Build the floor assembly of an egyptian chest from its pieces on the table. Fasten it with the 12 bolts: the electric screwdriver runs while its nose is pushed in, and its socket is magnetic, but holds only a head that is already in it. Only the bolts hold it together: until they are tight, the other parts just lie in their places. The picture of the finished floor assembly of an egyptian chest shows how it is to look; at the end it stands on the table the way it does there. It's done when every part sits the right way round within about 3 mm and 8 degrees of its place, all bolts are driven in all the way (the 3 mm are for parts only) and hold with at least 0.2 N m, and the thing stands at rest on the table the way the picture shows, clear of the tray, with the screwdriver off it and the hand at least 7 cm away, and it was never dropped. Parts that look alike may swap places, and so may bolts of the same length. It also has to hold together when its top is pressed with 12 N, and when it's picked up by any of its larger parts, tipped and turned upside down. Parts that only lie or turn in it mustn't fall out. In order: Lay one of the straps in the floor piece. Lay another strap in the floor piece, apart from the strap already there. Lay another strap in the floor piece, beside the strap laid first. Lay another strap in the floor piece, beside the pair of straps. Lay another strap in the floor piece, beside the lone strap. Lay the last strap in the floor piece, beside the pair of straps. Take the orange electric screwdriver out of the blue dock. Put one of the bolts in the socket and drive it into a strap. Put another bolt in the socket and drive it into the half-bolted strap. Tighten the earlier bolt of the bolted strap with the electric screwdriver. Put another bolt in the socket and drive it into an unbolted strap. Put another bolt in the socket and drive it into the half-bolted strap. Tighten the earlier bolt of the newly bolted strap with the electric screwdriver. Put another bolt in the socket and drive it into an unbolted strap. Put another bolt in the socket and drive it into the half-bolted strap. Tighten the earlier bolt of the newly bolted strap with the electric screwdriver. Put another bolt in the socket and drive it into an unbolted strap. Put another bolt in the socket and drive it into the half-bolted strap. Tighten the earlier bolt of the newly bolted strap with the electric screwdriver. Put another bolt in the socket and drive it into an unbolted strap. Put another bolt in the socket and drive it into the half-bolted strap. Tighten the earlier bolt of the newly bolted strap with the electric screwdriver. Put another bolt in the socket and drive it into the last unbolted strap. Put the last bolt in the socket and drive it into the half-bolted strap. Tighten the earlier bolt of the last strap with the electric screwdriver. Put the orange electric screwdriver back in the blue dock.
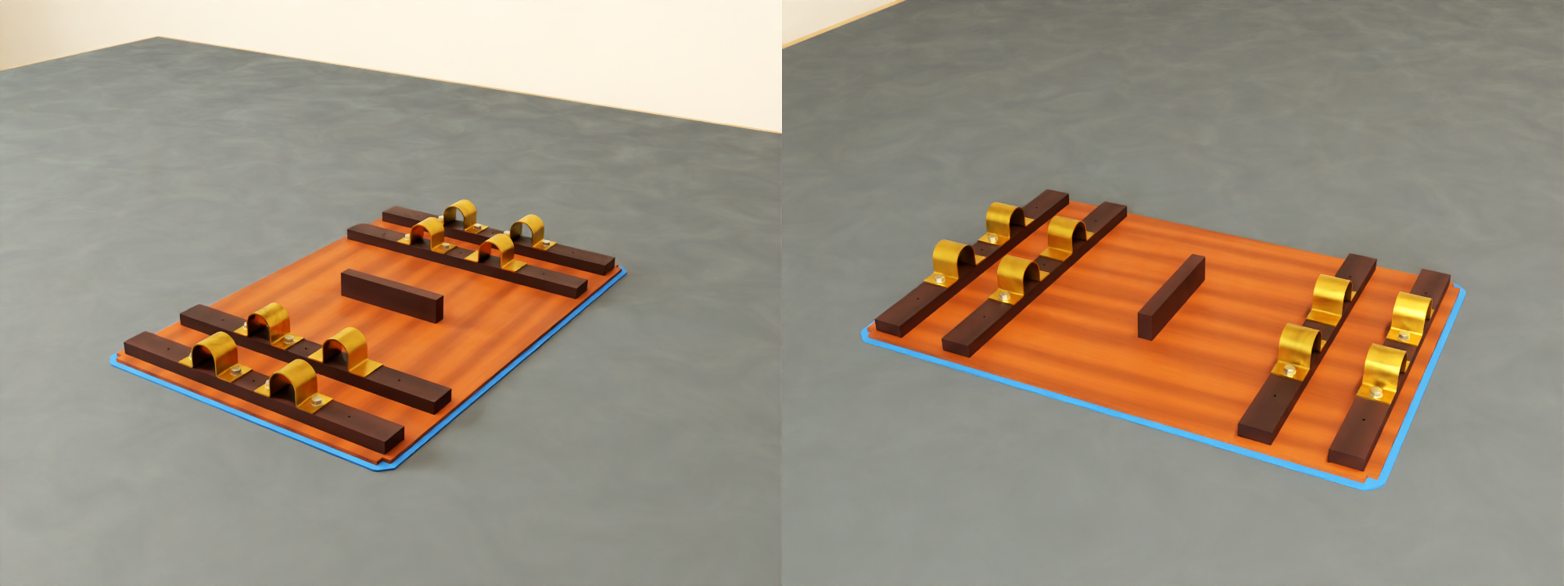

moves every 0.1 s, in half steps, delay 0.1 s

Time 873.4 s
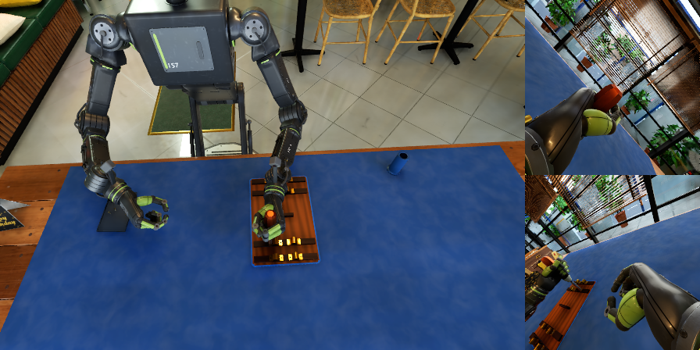C557 R428675329590543510511501401001t518535606i519559608m506544574r490540566l479539560e346669414 L488661305425496434434511574000t535436602i520463568m506464568r491468564l479470562e525676427

hold
L497498500l499490485
hold
L500498500
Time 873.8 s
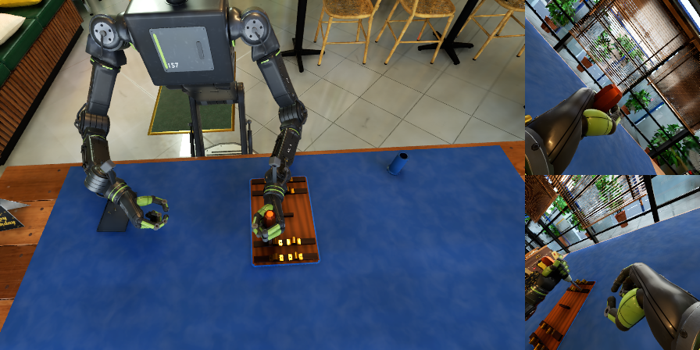C557 R428675329590543510511501401001t518535606i519559608m506544574r490540566l479539560e346669414 L488661305425496434434511574000t535436602i520462568m505464568r491468564l478470562e525676427

hold
L501500501
hold
hold
L500500503
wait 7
Li502491489
hold
hold
hold
hold
Ll500490484
hold
Li501490490
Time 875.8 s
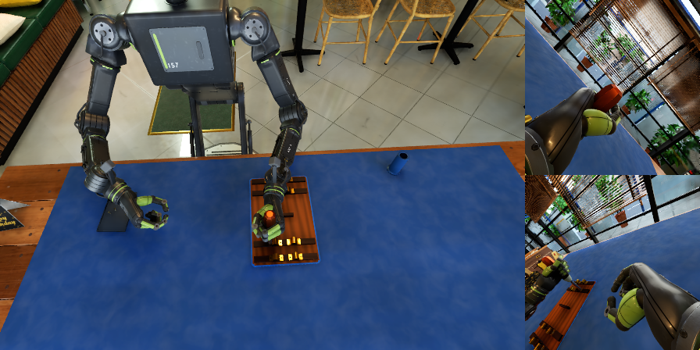C557 R428675329590543510511501401001t518535606i519559608m506544574r490540566l479539560e347669414 L488661305425496434434512574000t535436602i520463568m506464568r491468564l478470562e525676427

hold
hold
L499498501
hold
L501496501m499490490
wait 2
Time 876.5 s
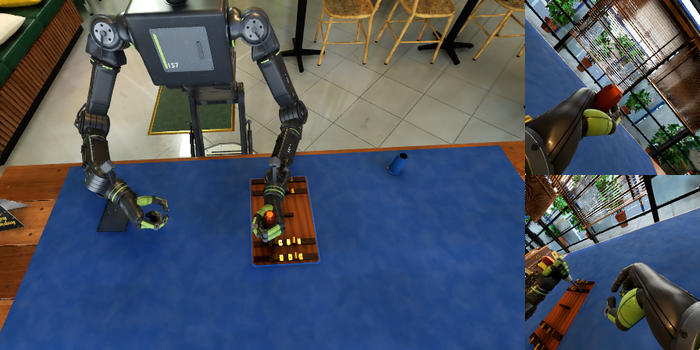C557 R428675329590543510511501401001t518535606i519559608m506544574r490540566l479539560e347669414 L488661305425496434434511574000t535436602i520462568m505464568r491468564l478470562e525676427

Li501490490
hold
hold
L499496501m500490490
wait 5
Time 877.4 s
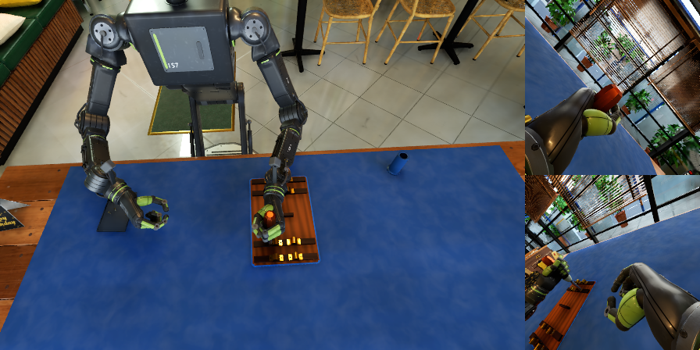C557 R428675329590543510511501401001t518535606i519559608m506544574r490540566l479539560e346669414 L488661304425496434434511574000t535436602i520462568m505464568r491468564l478470562e525676427

Ll499490485
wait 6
L501498501l500489485
L503498503
L501498504
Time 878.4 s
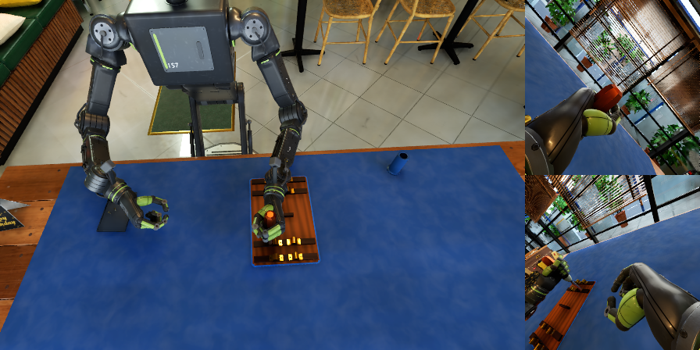C557 R428675329590543510511501401001t518535606i519559608m506544574r490540566l479539560e346669414 L488661305425496434434511574000t535436602i520462568m505464568r491468564l478470562e525676427

L500498506
L497498506
L497498503
L497498500
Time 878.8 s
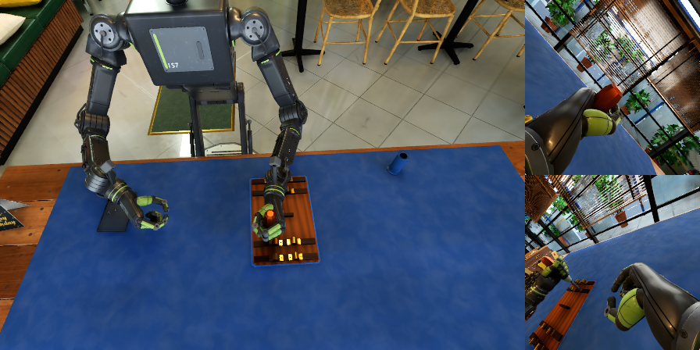C557 R428675329590543510511501401001t518535606i519559608m506544574r490540566l479539560e346669414 L488661305425496434434512574000t535436602i520462568m505464568r491468564l478470562e525676427

hold
L499498499i500491489
L500498500
L501498501
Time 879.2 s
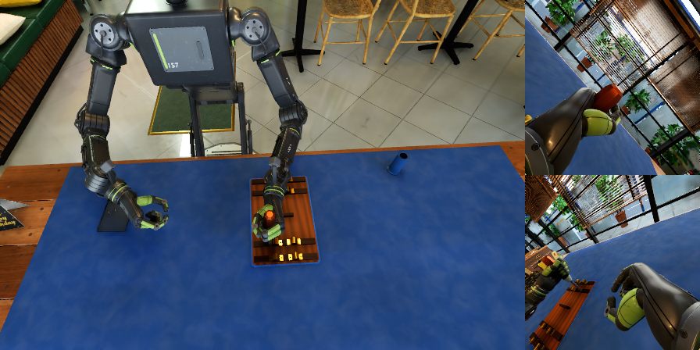C557 R428675329590543510511501401001t518535606i519559608m506544574r490540566l479539560e347669414 L488661305425496434434511574000t535436602i520463568m505464568r491468564l478470562e525676427

L503498503
L501498504
Li501490490m500490490
hold
L497498503
hold
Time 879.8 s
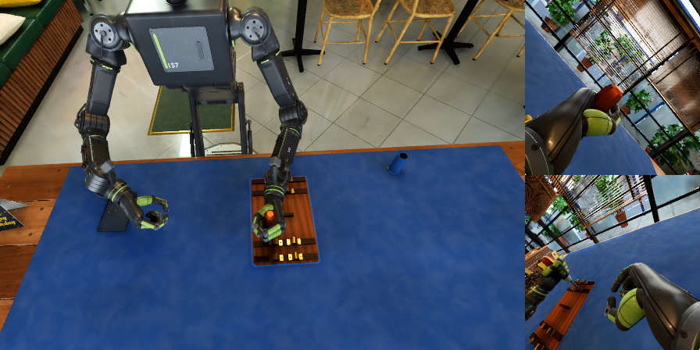C557 R428675329590543510511501401001t518535606i519559608m506544574r490540566l479539560e347669414 L488661305425496434434512574000t535436602i520462568m506464568r491468564l478470562e525676427

L497500500
hold
L500500500i502491489
hold
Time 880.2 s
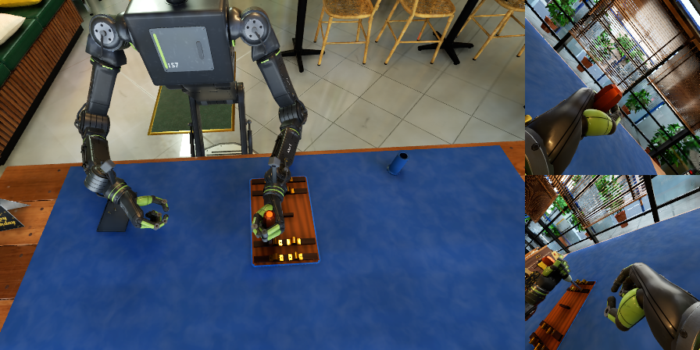C557 R428675329590543510511501401001t518535606i519559608m506544574r490540566l479539560e347669414 L487661305425497434434512575000t535436602i520462568m506464568r491468564l478470562e525676427

hold
hold
L501500504
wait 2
L501500501l499490485
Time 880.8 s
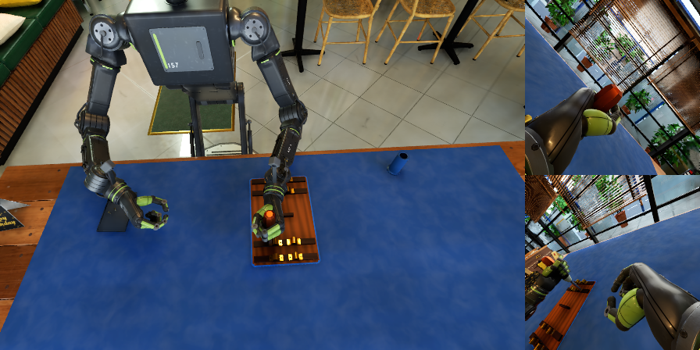C557 R428675329590543510511501401001t518535606i519559608m506544574r490540566l479539560e347669414 L488661305425496434434511575000t535436602i520463568m506464568r491468564l478470562e525676427

hold
Li501490490r499488489
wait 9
L501502501
L500506500
L500508500i500490490
L501508501
L501508501
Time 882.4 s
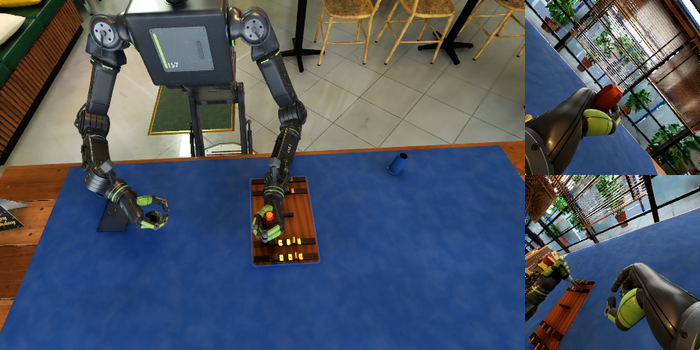C557 R428675329590543510511501401001t518535606i519559608m506544574r490540566l479539560e347669414 L488662305425497434434511574000t535436602i520462568m506464568r491468564l478470562e524676427

L501508501
hold
hold
Li501491489l500489485
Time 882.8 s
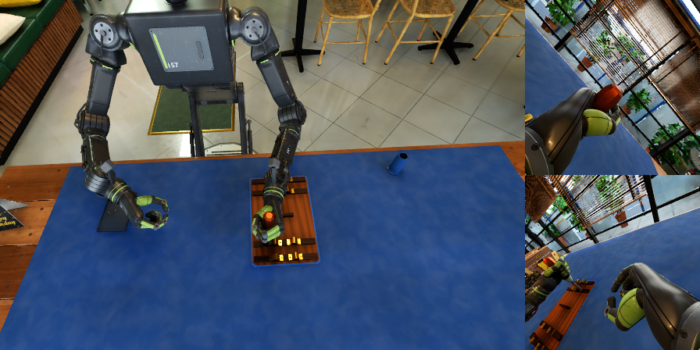C557 R428675329590543510511501401001t518535606i519559608m506544574r490540566l479539560e347669414 L487663304425497434434511575000t535436602i519462568m506464568r491468564l478470562e524676427

Lr498489489
hold
hold
hold
